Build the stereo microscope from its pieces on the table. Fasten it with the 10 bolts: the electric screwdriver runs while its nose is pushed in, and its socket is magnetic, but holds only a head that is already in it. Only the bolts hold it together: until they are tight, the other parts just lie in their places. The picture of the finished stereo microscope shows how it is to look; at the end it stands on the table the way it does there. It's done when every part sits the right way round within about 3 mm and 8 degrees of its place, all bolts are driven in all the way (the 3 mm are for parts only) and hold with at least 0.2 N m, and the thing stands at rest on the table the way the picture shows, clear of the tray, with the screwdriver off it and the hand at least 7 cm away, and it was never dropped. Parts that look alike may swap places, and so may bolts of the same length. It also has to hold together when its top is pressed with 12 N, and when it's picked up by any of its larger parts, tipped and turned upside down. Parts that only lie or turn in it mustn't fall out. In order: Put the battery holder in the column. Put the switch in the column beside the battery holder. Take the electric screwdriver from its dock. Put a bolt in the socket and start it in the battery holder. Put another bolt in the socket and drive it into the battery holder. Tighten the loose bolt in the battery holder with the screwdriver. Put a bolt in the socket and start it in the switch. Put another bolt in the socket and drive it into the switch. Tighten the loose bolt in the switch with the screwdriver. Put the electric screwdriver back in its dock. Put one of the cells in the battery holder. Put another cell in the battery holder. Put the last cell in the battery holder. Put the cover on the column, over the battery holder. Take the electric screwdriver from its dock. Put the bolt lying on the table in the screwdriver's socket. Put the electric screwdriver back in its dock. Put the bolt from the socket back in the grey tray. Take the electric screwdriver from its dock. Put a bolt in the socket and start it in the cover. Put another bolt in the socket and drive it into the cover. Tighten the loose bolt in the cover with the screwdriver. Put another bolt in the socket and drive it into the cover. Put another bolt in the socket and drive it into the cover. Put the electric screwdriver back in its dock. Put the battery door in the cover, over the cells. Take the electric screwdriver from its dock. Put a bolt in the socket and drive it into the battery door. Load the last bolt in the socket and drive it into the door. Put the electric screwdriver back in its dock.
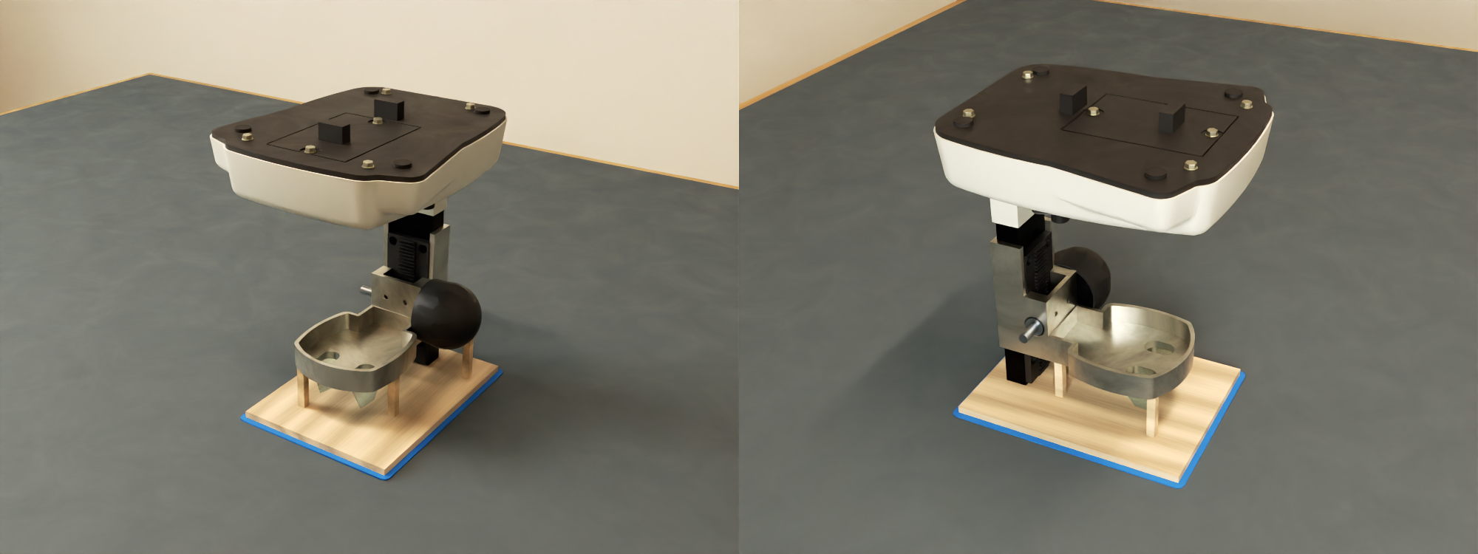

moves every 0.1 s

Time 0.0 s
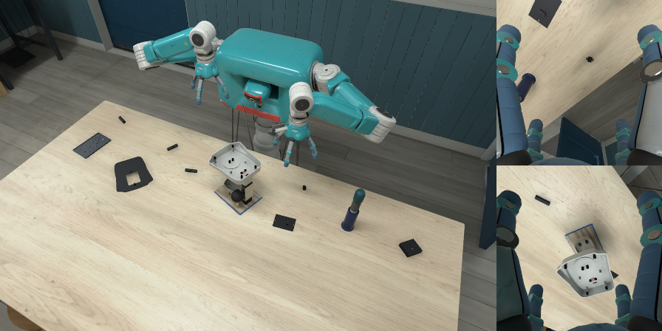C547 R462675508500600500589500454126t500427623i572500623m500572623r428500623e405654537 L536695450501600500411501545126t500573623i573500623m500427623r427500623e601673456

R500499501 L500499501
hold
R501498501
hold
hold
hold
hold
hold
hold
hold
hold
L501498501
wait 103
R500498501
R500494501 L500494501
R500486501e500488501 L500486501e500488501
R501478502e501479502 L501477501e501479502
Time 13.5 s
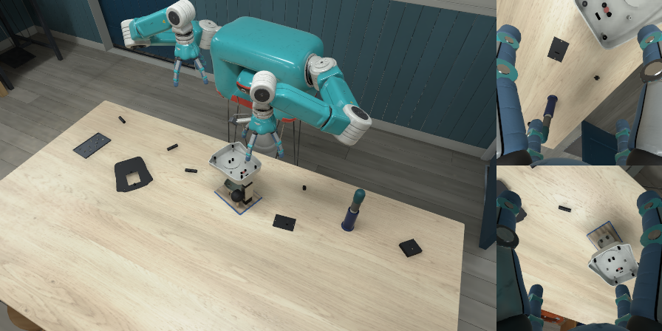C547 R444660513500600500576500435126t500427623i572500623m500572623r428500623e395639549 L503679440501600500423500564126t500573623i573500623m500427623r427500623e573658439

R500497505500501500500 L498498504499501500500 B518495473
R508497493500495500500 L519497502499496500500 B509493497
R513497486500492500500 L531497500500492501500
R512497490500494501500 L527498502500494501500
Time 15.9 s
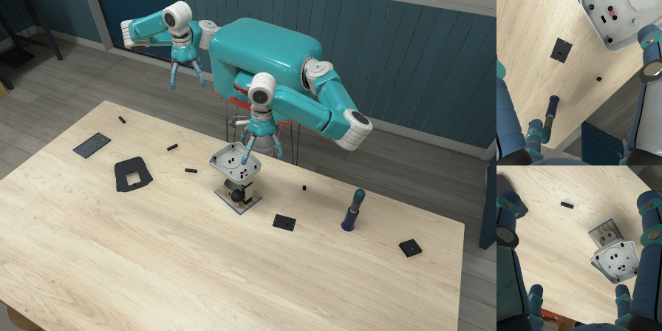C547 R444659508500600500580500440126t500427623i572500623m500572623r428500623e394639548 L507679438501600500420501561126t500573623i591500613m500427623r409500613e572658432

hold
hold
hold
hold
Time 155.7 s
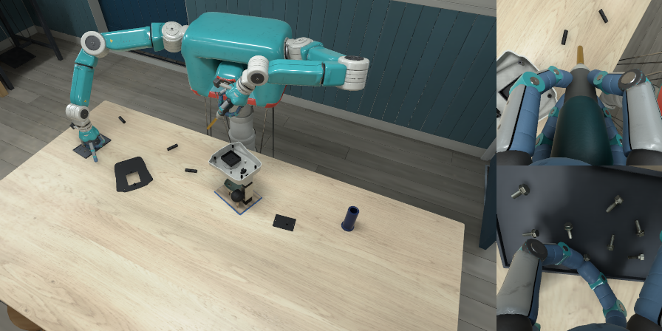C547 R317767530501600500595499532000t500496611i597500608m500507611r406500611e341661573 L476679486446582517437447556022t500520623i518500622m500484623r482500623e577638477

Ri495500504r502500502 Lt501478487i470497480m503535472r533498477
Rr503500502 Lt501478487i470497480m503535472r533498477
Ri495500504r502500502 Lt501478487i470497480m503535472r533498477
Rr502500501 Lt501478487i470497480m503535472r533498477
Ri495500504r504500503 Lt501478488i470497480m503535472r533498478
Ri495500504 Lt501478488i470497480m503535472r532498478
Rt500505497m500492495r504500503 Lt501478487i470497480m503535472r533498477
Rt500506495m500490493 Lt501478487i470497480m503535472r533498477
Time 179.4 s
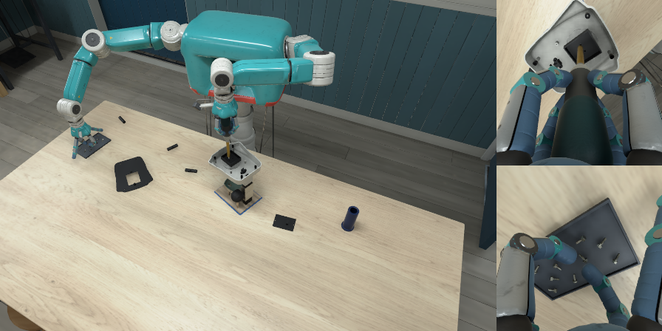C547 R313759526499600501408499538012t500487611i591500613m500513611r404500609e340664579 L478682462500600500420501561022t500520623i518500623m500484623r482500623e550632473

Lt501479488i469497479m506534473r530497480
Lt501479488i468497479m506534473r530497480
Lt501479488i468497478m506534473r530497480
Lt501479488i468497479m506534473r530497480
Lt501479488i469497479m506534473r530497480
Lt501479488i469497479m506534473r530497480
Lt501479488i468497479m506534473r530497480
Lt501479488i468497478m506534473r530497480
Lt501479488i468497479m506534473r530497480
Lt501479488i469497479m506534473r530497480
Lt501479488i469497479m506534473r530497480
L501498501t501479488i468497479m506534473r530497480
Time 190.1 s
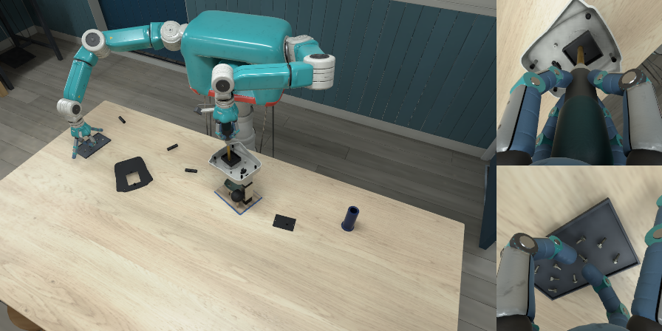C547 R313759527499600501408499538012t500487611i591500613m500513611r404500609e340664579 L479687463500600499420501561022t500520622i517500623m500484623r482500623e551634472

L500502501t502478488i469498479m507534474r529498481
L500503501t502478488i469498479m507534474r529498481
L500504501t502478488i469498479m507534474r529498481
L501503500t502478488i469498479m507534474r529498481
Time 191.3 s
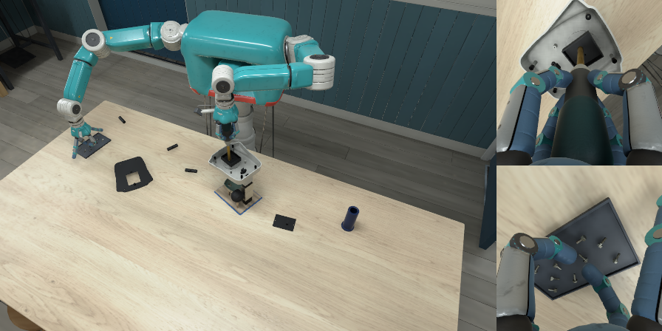C547 R313759527499600501408499538012t500487611i591500613m500513611r404500609e340664579 L479688463500600499420500561022t500520622i517500623m500484623r482500623e551635472

Lt502478488i469498479m507534474r529498481
Lt502478488i469498479m507534474r529498481
Lt502478488i469498479m507534474r529498481
Lt502478488i469498479m507534474r529498481
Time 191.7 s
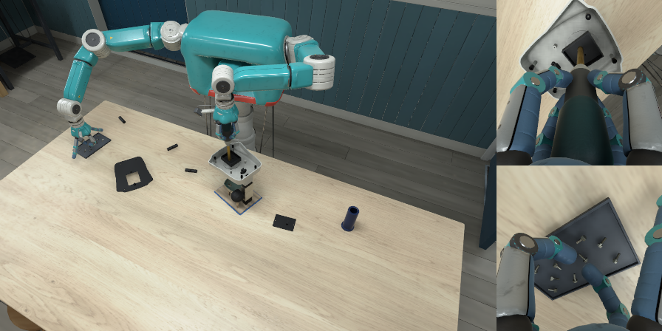C547 R313759527499600501408499538012t500487611i591500613m500513611r404500609e340664579 L479688463500600499420500561022t500520622i517500623m500484623r482500623e551635472

Lt502478488i469498479m507534474r529498481
Lt502478488i469498479m507534474r529498481
L501500501t502478488i469498479m507534474r529498481
L501497501t502478488i469498479m507534474r529498481
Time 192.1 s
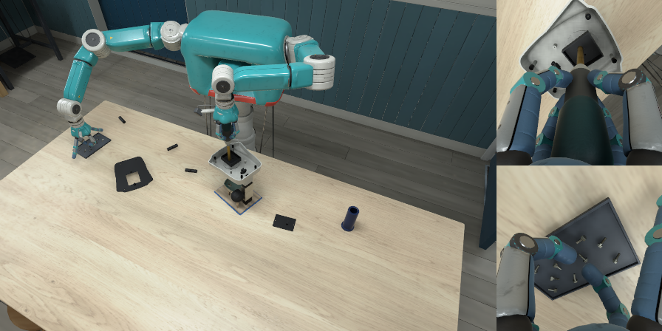C547 R313759527499600501408499538012t500487611i591500613m500513611r404500609e340664579 L479687463500600499420500561022t500520622i518500623m500484623r482500623e551635472

Lt502478488i469498479m507534474r529498481
Lt502478488i469498479m508534474r529498481
Lt502478488i469498479m508534474r529498481
Lt502478488i469498479m508534474r529498481
Lt502478488i469498479m508533474r529498481
Lt502478488i469498479m508533474r529498481
Lt502478488i469498479m508534474r529498481
Lt502478488i469498479m508534474r529498481
Lt502478488i469498479m508534474r529498481
Lt502478488i469498479m508533474r529498481
Lt502478488i469498479m508533474r529498481
Lt502478488i469498479m508534474r529498481
Lt502478488i469498479m508534474r529498481
Lt502478488i469498479m508534474r529498481
Lt502478488i469498479m508533474r529498481
Lt502478488i469498479m508533474r529498481
Lt502478488i469498479m508534474r529498481
Lt502478488i469498479m508534474r529498481
Lt502478488i469498479m508534474r529498481
Lt502478488i469498479m508533474r529498481
Lt502478488i469498479m508533474r529498481
Lt502478488i469498479m508534474r529498481
Lt502478488i469498479m508534474r529498481
Lt502478488i469498479m508534474r529498481
Lt502478488i469498479m508533474r529498481
Lt502478488i469498479m508533474r529498481
Lt502478488i469498479m508534474r529498481
Lt502478488i469498479m508534474r529498481
Lt502478488i469498479m508534474r529498481
Lt502478488i469498479m508533474r529498481
Lt502478488i469498479m508533474r529498481
Lt502478488i469498479m508534474r529498481
Lt502478488i469498479m508534474r529498481
Lt502478488i469498479m508533474r529498481
R500500501 L500498501t502478488i469498479m508533474r529498481
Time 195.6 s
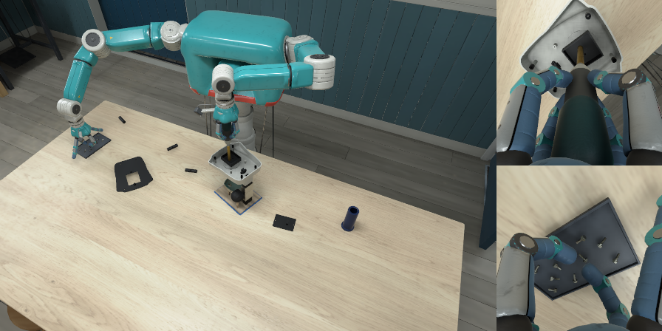C547 R313759527499600501408499538012t500487611i591500613m500513611r404500609e340664579 L479687463500600499420500561022t500520623i518500623m500484623r482500623e551634472

R500505501 L500495501t502478488i469498479m508534474r529498481
R501510500 L500491501t502478488i469498479m508534474r529498481
R501513500 L500482501t502478488i468498478m508534473r529498481
R501514501 L500476505500500503500t502478488i468498478m508534473r529498481
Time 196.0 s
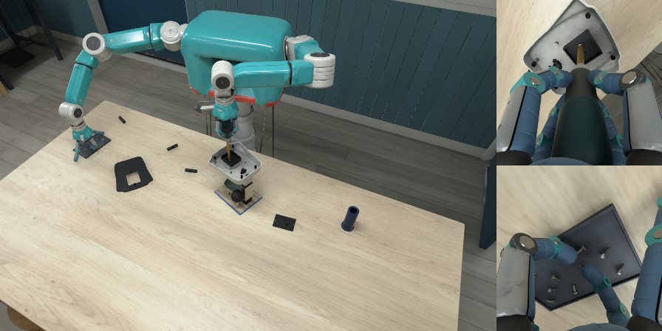C547 R313764526500600501408499538012t500487611i591500613m500513611r404500609e341666577 L479683463500600500420500561022t500520623i517500623m500484623r482500623e551633473

R501511501 L499478516503500511500t502478488i468498478m508534473r529498481
R501507500499499500500 L497484528506500520500t502478488i469498479m508534474r529498481
R501504501 L497492538509500528500t502478487i469498478m508534473r529498480
R501502501500500500500r501500501 L496499542510500531500t502478488i468498478m508534473r529498481
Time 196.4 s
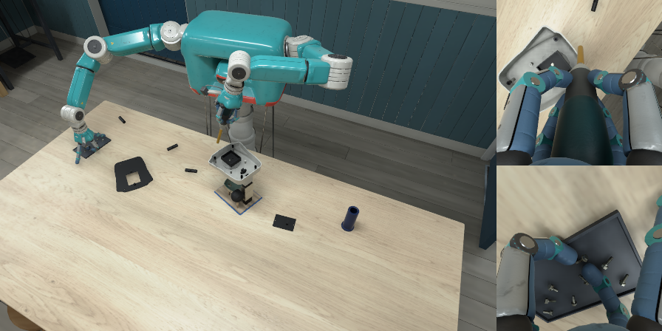C547 R313767526500600500407500538012t500488610i591500613m500513611r404500609e341669576 L477678476468594509426469559022t500520623i517500623m500484623r482500623e563635473

R500502501r501500501 L496501537510500528500t502478488i468499478m508534473r529498481
L497501527508500521500t502478487i468499478m508534473r529498481
Rt500499502 L498500514504500511500t502478488i469499478m508534474r529498481
Lt502478488i469499478m508533474r529498481
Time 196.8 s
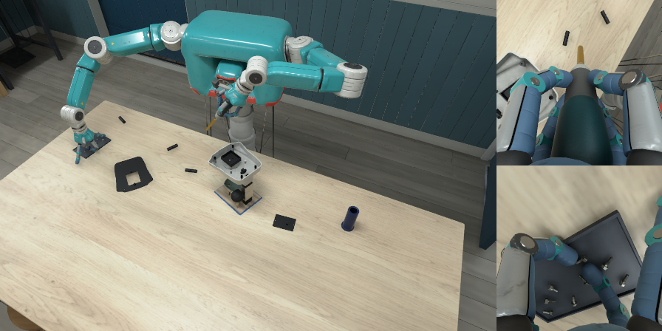C547 R313767526500600500407500538011t500488610i591500613m500513611r404500609e341670576 L475679485446582516436447556022t500520623i517500623m500484623r482500623e576643474

Lt502478488i468499478m508533474r529498481
Rt500498503r501500500 Lt502478488i468499478m508533474r529498481
Rt500501502i505500496m500497500r500500499 Lt502478488i468499478m508534474r529498481
Rt500503501m500495500 Lt502478488i469499478m508533474r529498481
Rt500504501r499500499 Lt502478488i469499478m508533474r529498481
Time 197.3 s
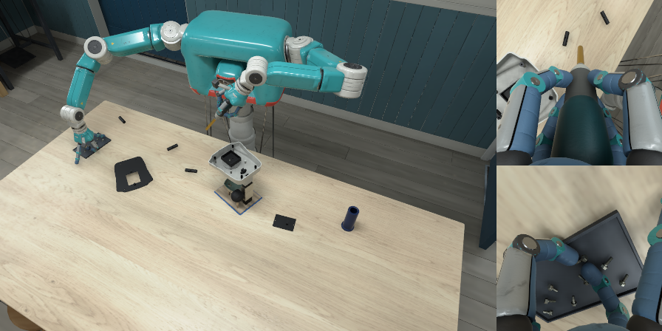C547 R313767526500600500407500538008t500490611i594500611m500511611r406500610e341670576 L475679485446582516436447556022t500520623i517500623m500484623r482500623e576643474

Rt500504501m500495500 Lt502478488i468499478m508533474r529498481
Rt500504501m500495500 Lt502478488i468499478m508533474r529498481
Rt500504500 Lt502478488i468499478m508533474r529498481
R501501502t500500499m500499500 Lt502478488i469499478m508533474r529498481
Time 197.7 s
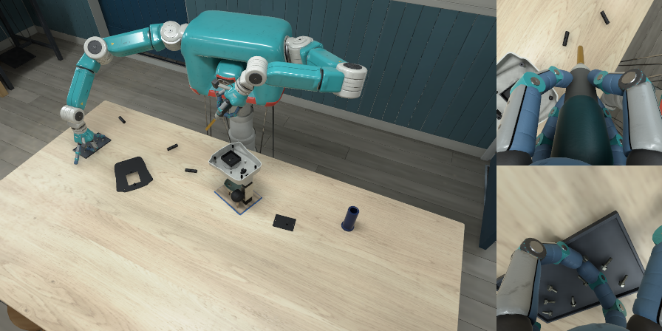C547 R313768526500600500407500538000t500495611i596500609m500506611r407500611e341670576 L475679485446582516436447556022t500520623i517500623m500484623r482500623e576643474

Rt500502498i499500501m500497497r499500499 Lt502478488i469499478m508533474r529498481
Ri497500503m500496497r501500501 Lt502478488i468499478m508533474r529499481
Ri495500504r502500502 Lt502478487i468499478m508533474r529499481
Ri495500504r503500502 Lt502478487i468499478m508533474r529499481
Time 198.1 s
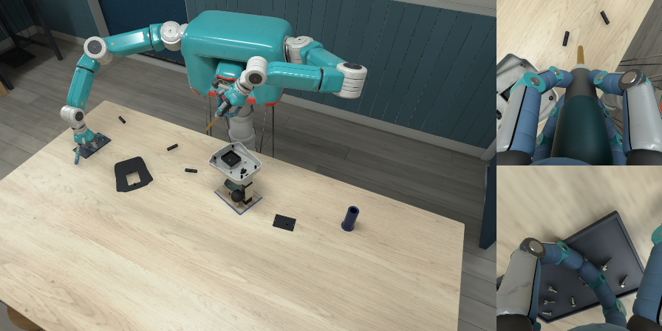C547 R313768526500600500407500538000t500495610i593500611m500506610r407500612e341670576 L475679485446582516436447556022t500520623i517500623m500484623r482500623e576643474

Ri496500503 Lt502478488i469499478m508533474r529499481
Ri495500503 Lt502478488i469499478m508533474r529499481
Ri495500503r505500504 Lt502478488i468499478m508533474r529499481
Ri495500503 Lt502478488i468499478m508533475r529499481
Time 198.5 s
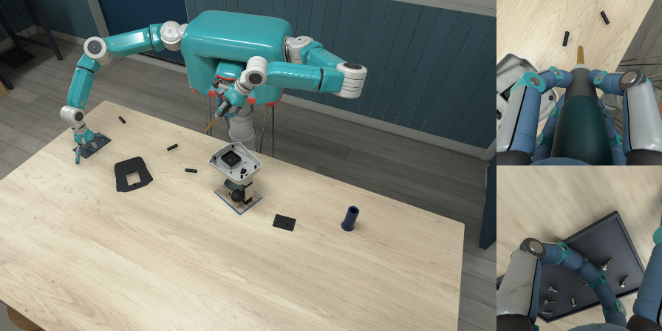C547 R313768526500600501407500538000t500495610i589500614m500506611r408500612e341670576 L475679485446582516436447556022t500520623i517500623m500484623r482500623e576643474

Ri495500503 Lt502478487i468499478m508533474r529499481
Rt500504498m500493496r503500503 Lt502478487i469499478m508533474r529499481
Rt500506496m500490493r504500503 Lt502478488i469499478m508533474r529499481
R501499502t500507495i495500503m500489492 Lt502478488i468499478m508533474r529499481
R501496502t500508494m500488490r504500503 Lt502478488i468499478m508533475r529499481
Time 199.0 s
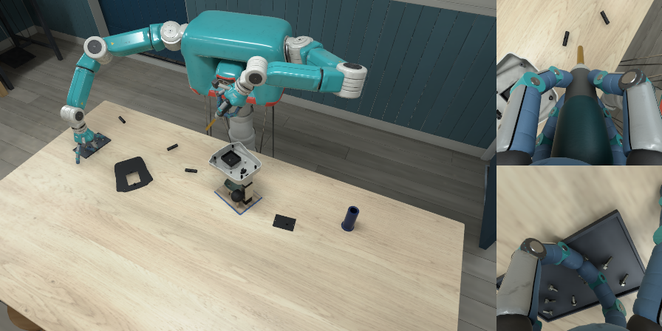C547 R313767526500600500407500538000t500495611i586500616m500506611r410500614e341669576 L475679485446582516436447556022t500520623i517500623m500484623r482500623e576643474

R501492502i495500503m500487490r504500503 Lt502478488i468499478m508533475r529499481
R503484501500499500500t500508493i496500503m500487489r503500502 Lt502478487i469499478m508533474r529499481
R510478499499496498500t500509493i496500503m500486488 Lt502478488i469499478m508533474r529499481
R525476494497490495500i495500503 Lt502478488i468499478m508533475r529499481
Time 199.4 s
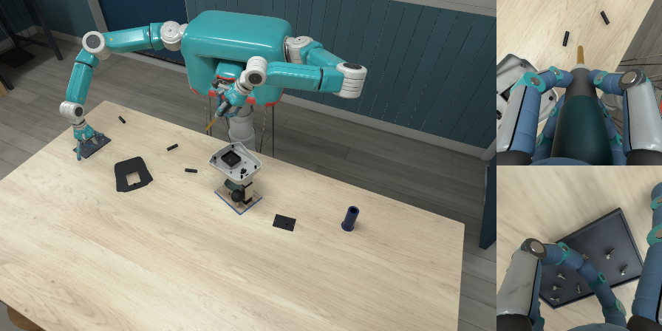C547 R316761526502600499406502534000t500495611i581500619m500506611r416500618e340665579 L475679485446582516436447556022t500520623i517500623m500484623r482500623e576643474

R539477490496484492500i495500503r499500499 Lt502478488i468499478m508533475r529499481
R548479488495480491500 Lt502478488i468499478m508533475r529499481
R551482488494479490500i497500501r498500499 Lt502478487i469499478m508533474r529499481
R551485488494479490500 Lt502478487i469499478m508533474r529499481
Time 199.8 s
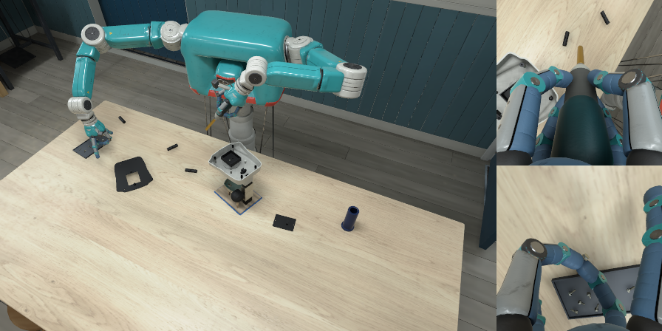C547 R337753520516599494401516504000t500495611i577500622m500506611r418500619e340660583 L475679485446582516436447556022t500520622i517500623m500484623r482500623e576643474

R550488488493480491500 Lt502478488i468499478m508533475r529499481
R550488488491480491500i499500500e500497498 Lt502478488i468499478m508533475r529499481
R551487489491479491500 Lt502478488i468499478m508533475r529499481
R552486488490479491500 Lt502478487i469499478m508533474r529499481
